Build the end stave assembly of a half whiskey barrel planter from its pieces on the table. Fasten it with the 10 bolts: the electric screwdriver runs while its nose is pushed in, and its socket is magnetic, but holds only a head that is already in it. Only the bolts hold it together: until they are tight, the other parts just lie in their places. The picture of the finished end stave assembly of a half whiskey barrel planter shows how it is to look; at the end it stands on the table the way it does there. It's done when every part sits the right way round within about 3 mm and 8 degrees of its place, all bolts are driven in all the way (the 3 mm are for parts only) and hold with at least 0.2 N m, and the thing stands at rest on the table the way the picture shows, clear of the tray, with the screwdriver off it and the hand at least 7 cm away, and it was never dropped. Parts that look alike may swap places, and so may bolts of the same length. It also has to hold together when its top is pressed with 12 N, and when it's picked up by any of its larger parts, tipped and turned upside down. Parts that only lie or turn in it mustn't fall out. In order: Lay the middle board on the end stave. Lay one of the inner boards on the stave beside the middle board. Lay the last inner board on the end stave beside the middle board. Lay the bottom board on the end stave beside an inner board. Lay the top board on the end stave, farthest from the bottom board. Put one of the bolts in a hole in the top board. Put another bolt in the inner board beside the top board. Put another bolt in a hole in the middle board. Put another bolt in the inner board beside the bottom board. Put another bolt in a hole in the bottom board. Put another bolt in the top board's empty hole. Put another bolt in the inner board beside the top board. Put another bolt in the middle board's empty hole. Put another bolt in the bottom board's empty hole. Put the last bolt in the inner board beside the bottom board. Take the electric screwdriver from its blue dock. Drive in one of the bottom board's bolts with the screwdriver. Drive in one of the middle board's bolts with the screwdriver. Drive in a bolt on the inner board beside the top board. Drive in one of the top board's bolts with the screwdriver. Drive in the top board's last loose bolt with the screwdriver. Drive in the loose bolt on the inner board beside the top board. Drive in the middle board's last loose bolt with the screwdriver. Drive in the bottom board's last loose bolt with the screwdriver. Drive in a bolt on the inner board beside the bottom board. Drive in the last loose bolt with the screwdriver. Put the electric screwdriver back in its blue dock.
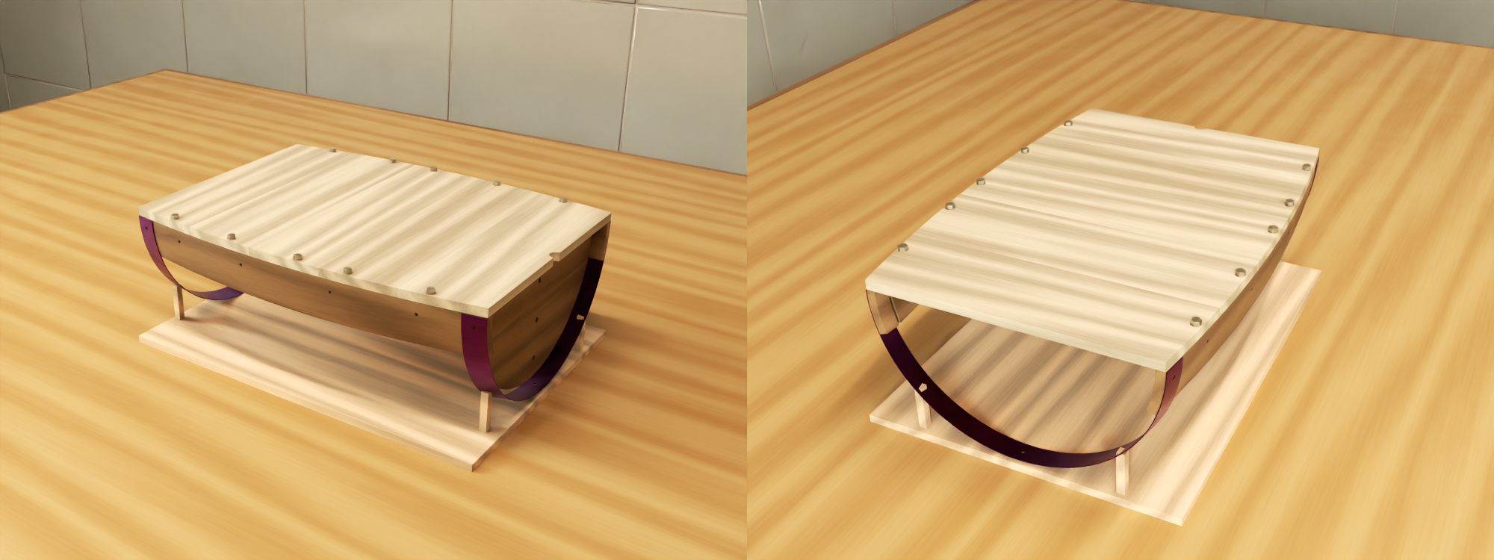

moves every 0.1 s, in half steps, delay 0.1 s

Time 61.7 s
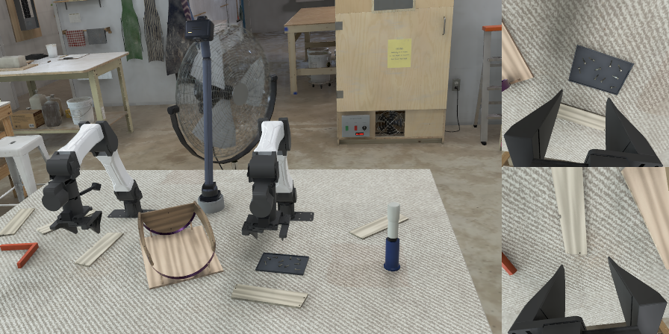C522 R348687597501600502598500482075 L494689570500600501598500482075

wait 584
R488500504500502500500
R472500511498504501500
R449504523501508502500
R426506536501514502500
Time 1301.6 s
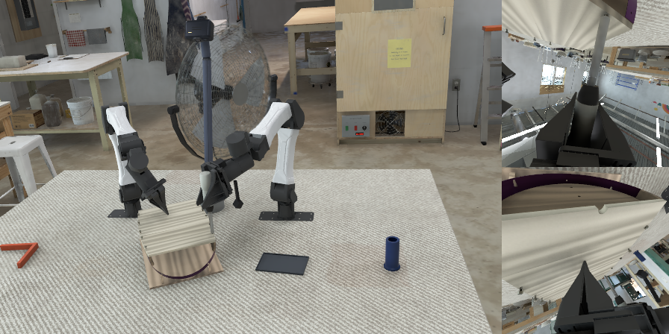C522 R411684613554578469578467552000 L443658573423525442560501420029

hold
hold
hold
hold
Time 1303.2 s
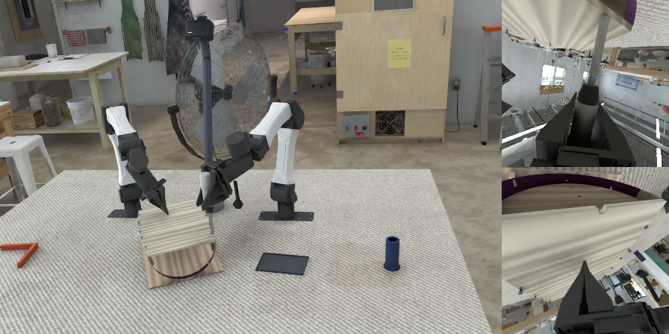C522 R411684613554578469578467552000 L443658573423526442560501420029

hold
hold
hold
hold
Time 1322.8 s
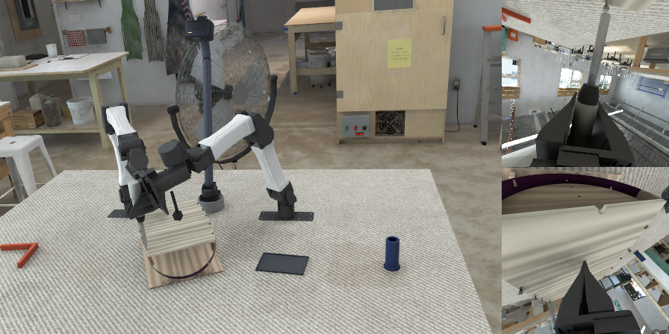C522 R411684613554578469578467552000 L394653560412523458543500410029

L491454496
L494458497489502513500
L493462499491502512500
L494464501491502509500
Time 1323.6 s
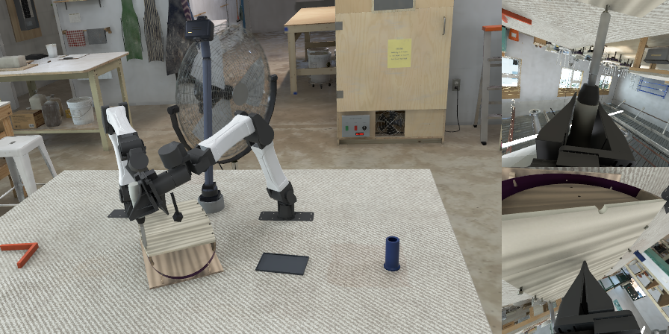C522 R411684613554578469578467552000 L394654560412524458543501410029

L490482499
L491482496
hold
L493480495
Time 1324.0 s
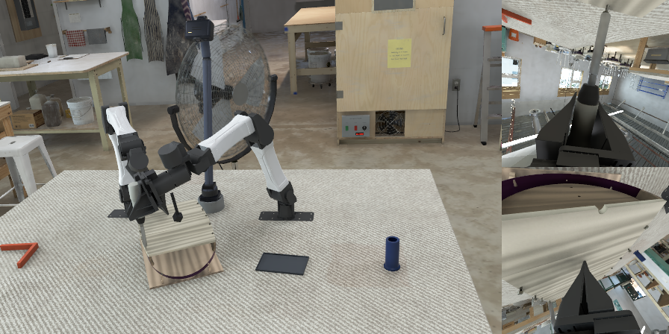C522 R411684613554578469578467552000 L393655560412524458543501410029

L493476495496500505500
hold
L492476498494500506500
hold
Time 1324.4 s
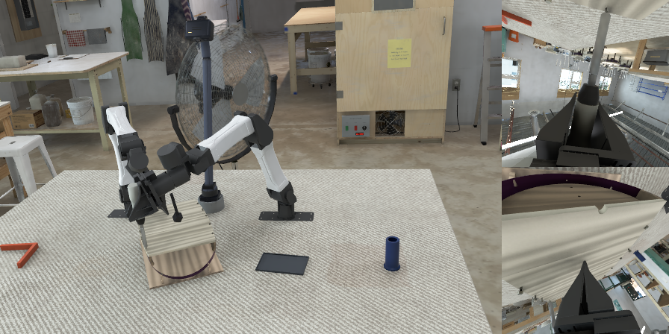C522 R411684613554578469578467552000 L393655560413525459543501410029

hold
hold
hold
hold
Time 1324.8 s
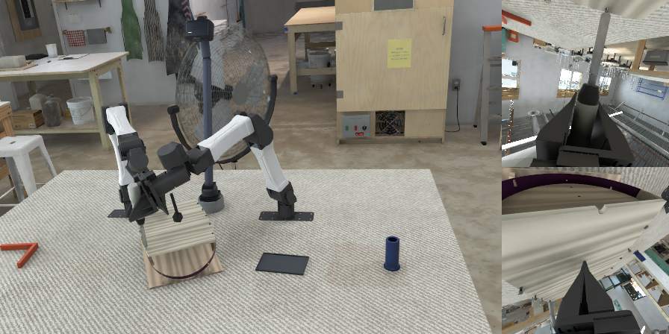C522 R411684613554578469578467552000 L393655560413525458543501410029

hold
hold
hold
hold
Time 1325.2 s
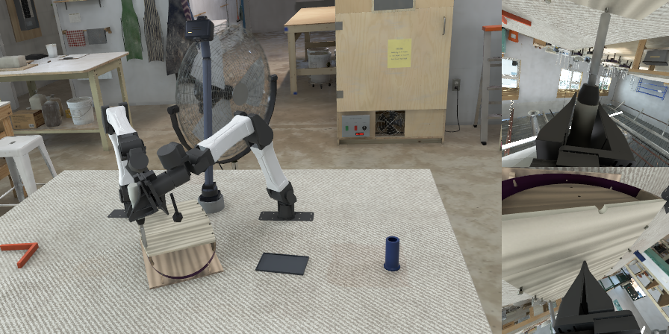C522 R411684613554578469578467552000 L393655560413525458543501410029

hold
hold
hold
hold
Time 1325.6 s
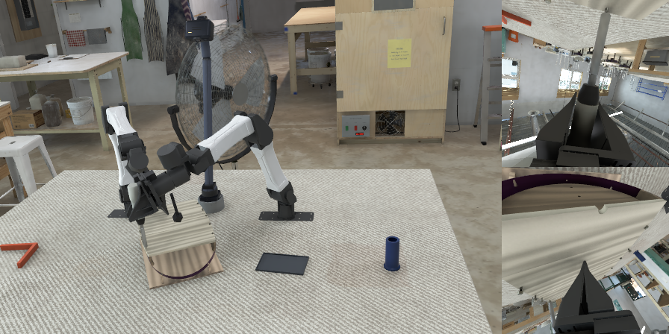C522 R411684613554578469578467552000 L393655560413525458543501410029

hold
hold
hold
hold
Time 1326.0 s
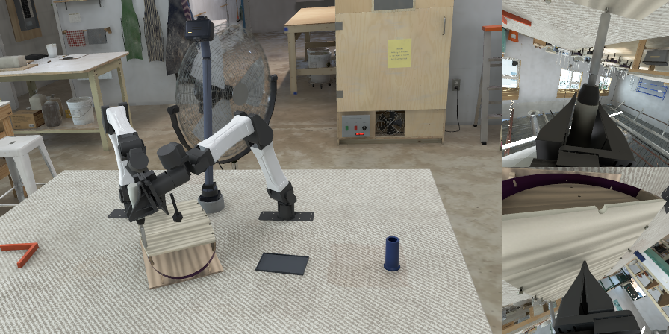C522 R411684613554578469578467552000 L393655560413525458543501410029

hold
hold
hold
hold
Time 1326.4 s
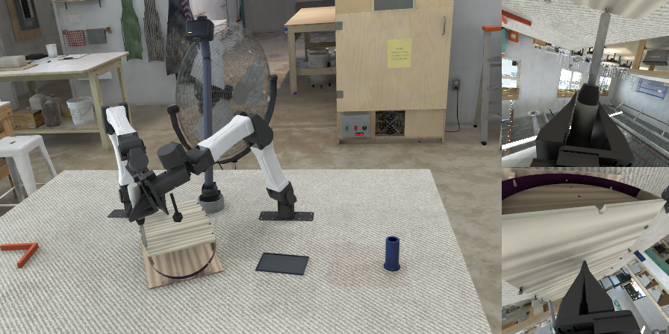C522 R411684613554578469578467552000 L393655560413525458543501410029

hold
hold
hold
hold
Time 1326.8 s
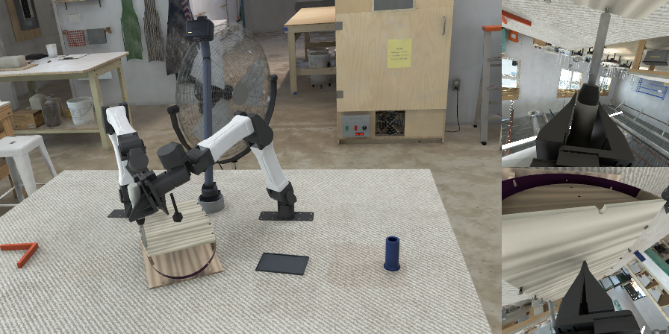C522 R411684613554578469578467552000 L393655560413525458543501410029

hold
hold
hold
hold
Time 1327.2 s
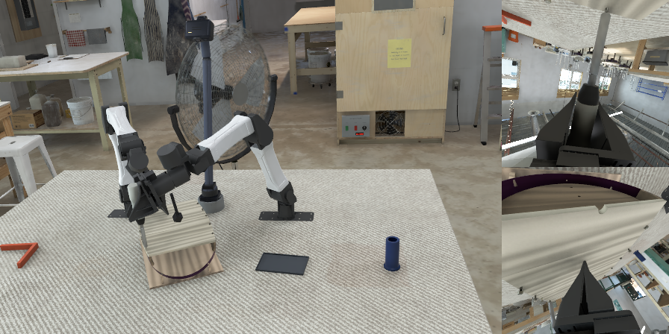C522 R411684613554578469578467552000 L393655560413525458543501410029

hold
hold
hold
hold
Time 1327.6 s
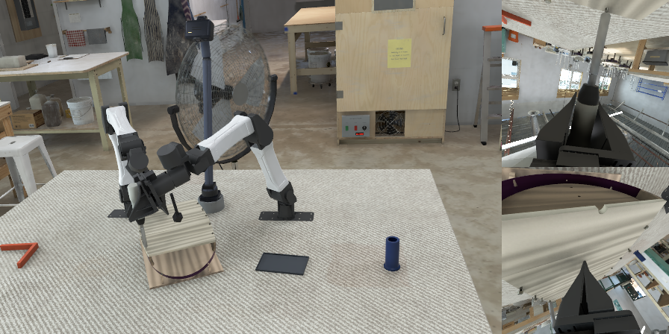C522 R411684613554578469578467552000 L393655560413525458543501410029

hold
hold
hold
hold
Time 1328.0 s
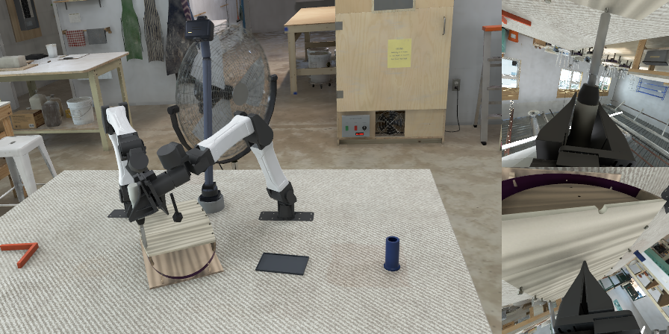C522 R411684613554578469578467552000 L393655560413525458543501410029

hold
hold
hold
hold
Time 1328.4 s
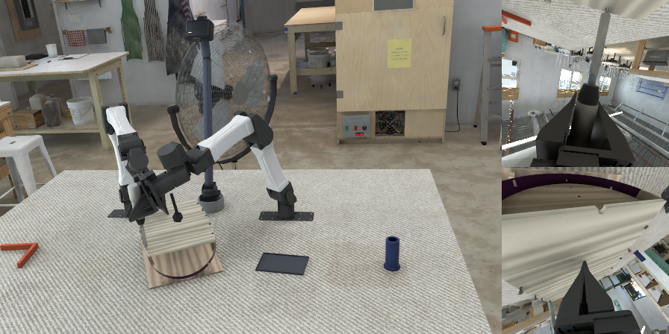C522 R411684613554578469578467552000 L393655560413525458543501410029

hold
hold
hold
hold
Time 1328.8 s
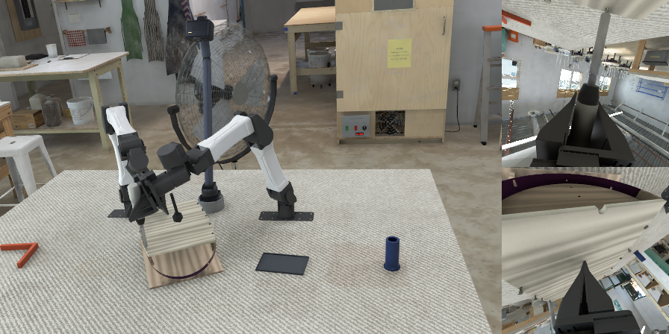C522 R411684613554578469578467552000 L393655560413525458543501410029

hold
hold
hold
hold
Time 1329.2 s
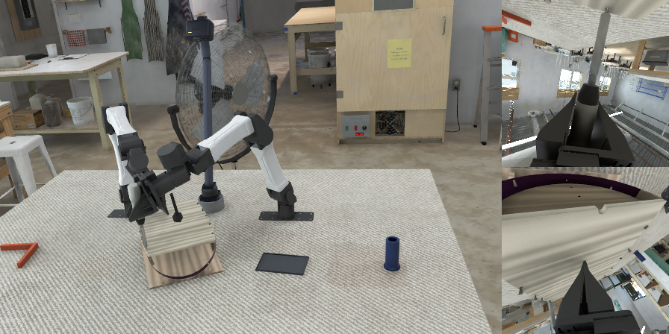C522 R411684613554578469578467552000 L393655560413525458543501410029

hold
hold
hold
hold
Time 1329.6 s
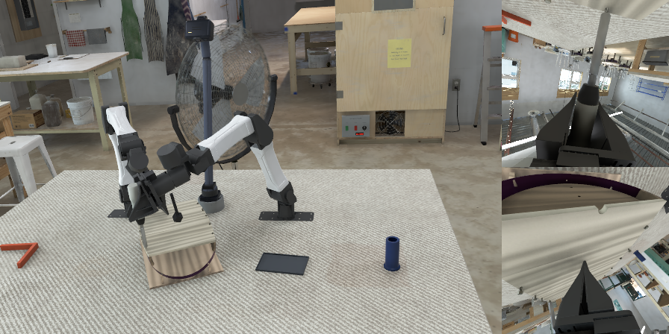C522 R411684613554578469578467552000 L393655560413525458543501410029

hold
hold
hold
hold
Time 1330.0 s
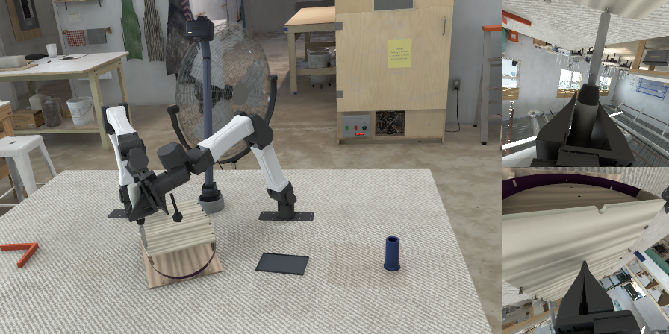C522 R411684613554578469578467552000 L393655560413525458543501410029

hold
hold
hold
hold
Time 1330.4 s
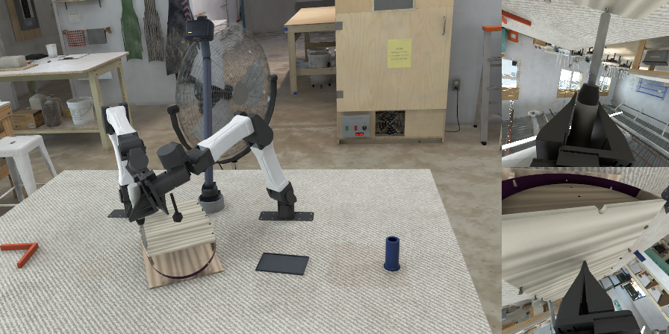C522 R411684613554578469578467552000 L393655560413525458543501410029

hold
hold
hold
hold
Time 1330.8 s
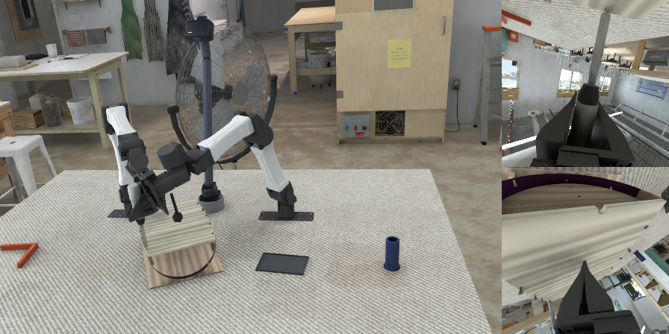C522 R411684613554578469578467552000 L393655560413525458543501410029

hold
hold
hold
hold
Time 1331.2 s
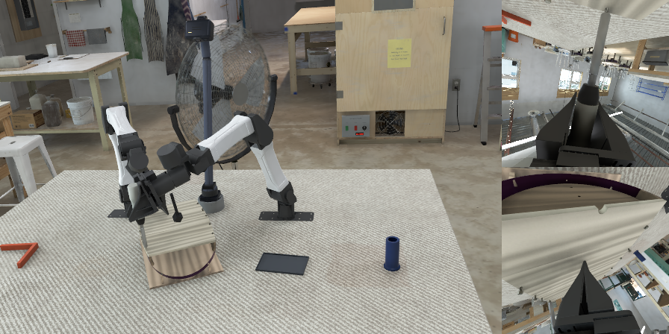C522 R411684613554578469578467552000 L393655560413525458543501410029

hold
hold
hold
hold
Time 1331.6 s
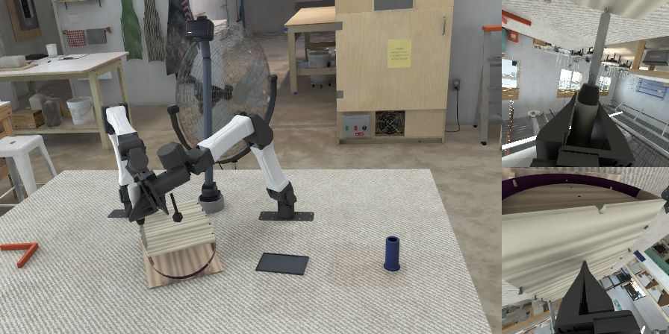C522 R411684613554578469578467552000 L393655560413525458543501410029

hold
hold
hold
hold
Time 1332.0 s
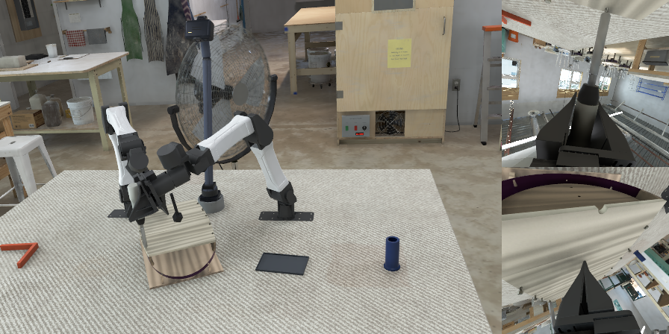C522 R411684613554578469578467552000 L393655560413525458543501410029

hold
hold
hold
hold
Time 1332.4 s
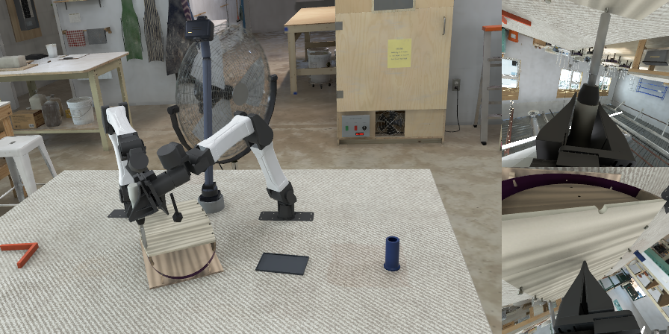C522 R411684613554578469578467552000 L393655560413525458543501410029

hold
hold
hold
hold
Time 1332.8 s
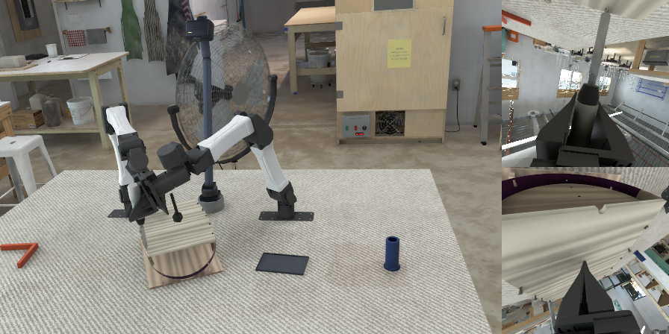C522 R411684613554578469578467552000 L393655560413525458543501410029

hold
hold
hold
hold
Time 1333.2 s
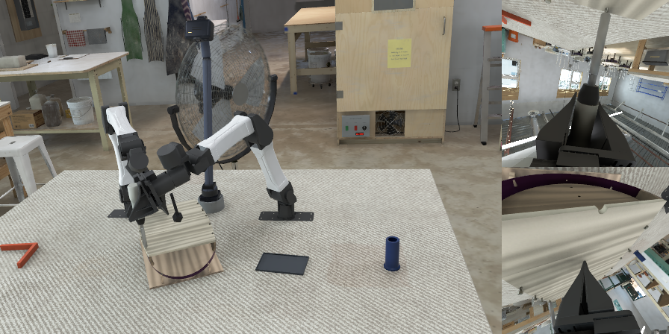C522 R411684613554578469578467552000 L393655560413525458543501410029

hold
hold
hold
hold
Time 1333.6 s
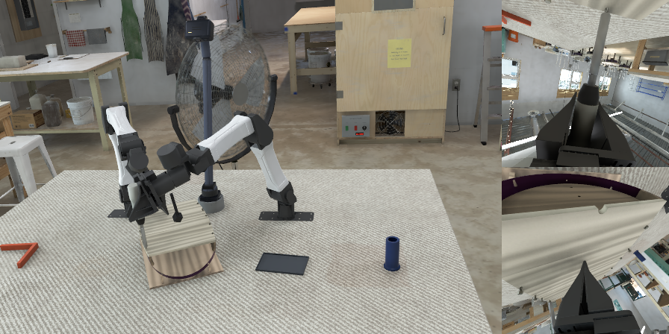C522 R411684613554578469578467552000 L393655560413525458543501410029

hold
hold
hold
hold
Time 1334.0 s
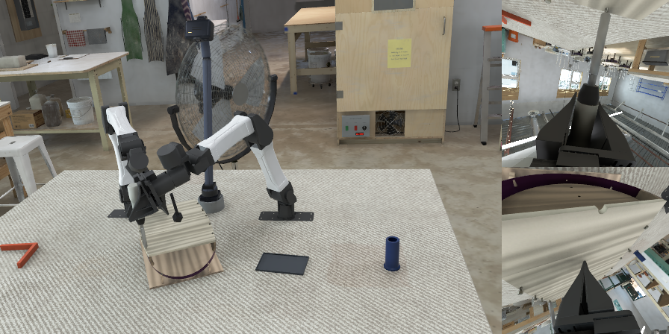C522 R411684613554578469578467552000 L393655560413525458543501410029

hold
hold
hold
hold
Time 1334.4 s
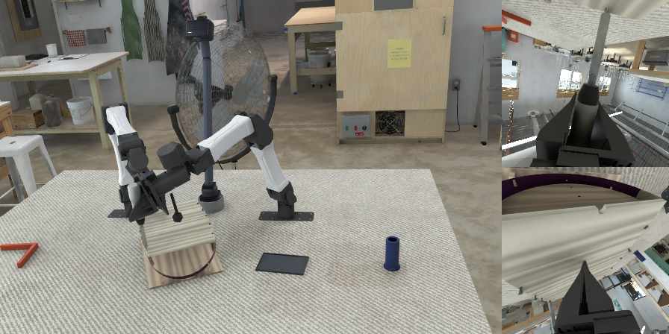C522 R411684613554578469578467552000 L393655560413525458543501410029

hold
hold
hold
L497486499496500505500
